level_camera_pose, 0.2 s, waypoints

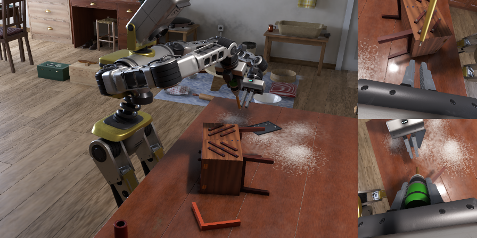R 233 556 1558, 27 84 46, 86 0 -51, 37. L 299 687 1677, -35 69 -63, -88 0 48, 12. Base. Camera 885, 1 41 91, 100 -2 0
R558639639527584546586500449037 L575672669465569437412500548012 B500500500

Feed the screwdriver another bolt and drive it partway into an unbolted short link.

R556636632522589539586501449000 L577674674477580445408499538012 B499500500
